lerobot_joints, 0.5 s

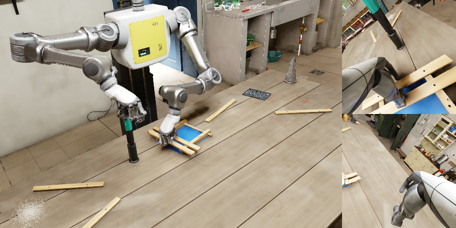R joints 51 97 -55 124 81 -44 24, 576 -403 302, 0 0 -100, 91 42 0, 26, tips 15 22 122, 17 80 124, 7 47 80, -10 43 72. L joints 42 5 -65 98 39 -80 6, 462 -163 34, -5 22 -97, -21 95 22, 15, tips 16 -29 122, 18 -73 124, 7 -47 79, -11 -43 71. Torso joints 752. Base. Camera 1450 -845 876, -71 50 -50, 61 79 -7
{"right_j1.pos": 50.7, "right_j2.pos": 96.7, "right_j3.pos": -55.0, "right_j4.pos": 124.2, "right_j5.pos": 80.7, "right_j6.pos": -44.1, "right_j7.pos": 23.8, "right_grip.pos": 25, "right_thumb_x.pos": 15.0, "right_thumb_y.pos": 21.8, "right_thumb_z.pos": 122.1, "right_index_x.pos": 16.6, "right_index_y.pos": 80.0, "right_index_z.pos": 123.7, "right_middle_x.pos": 7.1, "right_middle_y.pos": 47.4, "right_middle_z.pos": 79.7, "right_ring_x.pos": -10.5, "right_ring_y.pos": 43.1, "right_ring_z.pos": 71.6, "left_j1.pos": 41.9, "left_j2.pos": 5.4, "left_j3.pos": -64.6, "left_j4.pos": 97.6, "left_j5.pos": 38.8, "left_j6.pos": -80.1, "left_j7.pos": 5.8, "left_grip.pos": 14, "left_thumb_x.pos": 16.1, "left_thumb_y.pos": -29.0, "left_thumb_z.pos": 122.1, "left_index_x.pos": 17.9, "left_index_y.pos": -72.7, "left_index_z.pos": 123.7, "left_middle_x.pos": 6.6, "left_middle_y.pos": -47.3, "left_middle_z.pos": 79.4, "left_ring_x.pos": -11.0, "left_ring_y.pos": -43.4, "left_ring_z.pos": 71.2, "t1.pos": 751.9, "forward.pos": 0.0, "left.pos": 0.0, "turn_left.pos": 0.0}

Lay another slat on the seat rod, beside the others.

{"right_j1.pos": 50.7, "right_j2.pos": 96.7, "right_j3.pos": -55.0, "right_j4.pos": 124.2, "right_j5.pos": 80.7, "right_j6.pos": -44.1, "right_j7.pos": 23.8, "right_grip.pos": 25, "right_thumb_x.pos": 14.8, "right_thumb_y.pos": 22.0, "right_thumb_z.pos": 122.1, "right_index_x.pos": 16.9, "right_index_y.pos": 80.0, "right_index_z.pos": 123.3, "right_middle_x.pos": 7.2, "right_middle_y.pos": 47.3, "right_middle_z.pos": 79.2, "right_ring_x.pos": -10.5, "right_ring_y.pos": 43.1, "right_ring_z.pos": 71.7, "left_j1.pos": 42.7, "left_j2.pos": 6.0, "left_j3.pos": -63.1, "left_j4.pos": 100.6, "left_j5.pos": 39.7, "left_j6.pos": -82.8, "left_j7.pos": 7.2, "left_grip.pos": 16, "left_thumb_x.pos": 15.7, "left_thumb_y.pos": -26.5, "left_thumb_z.pos": 122.1, "left_index_x.pos": 17.4, "left_index_y.pos": -75.2, "left_index_z.pos": 123.7, "left_middle_x.pos": 6.6, "left_middle_y.pos": -47.1, "left_middle_z.pos": 79.6, "left_ring_x.pos": -11.0, "left_ring_y.pos": -43.4, "left_ring_z.pos": 71.3, "t1.pos": 752.0, "forward.pos": -0.1, "left.pos": 0.0, "turn_left.pos": 0.0}
